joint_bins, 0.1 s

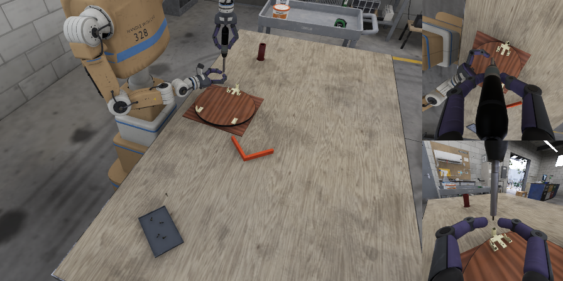R joints 8 2 -47 91 -6 -3 97, 405 117 129, 60 80 0, 80 -60 0, 15, tips 0 -16 130, 0 16 131. L joints 127 9 -111 91 -71 34 11, 405 116 267, 2 -4 -100, 94 34 1, 24, tips 0 20 146, 0 -21 146. Torso joints 475. Base. Camera 756 -962 824, -25 65 -71, 93 36 1

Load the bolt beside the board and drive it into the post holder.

125 133 129 135 127 126 128 31 128 128 128 128 128 128 127 128 128 128 128 127 129 18 128 128 128 128 128 128 128 128 128 128
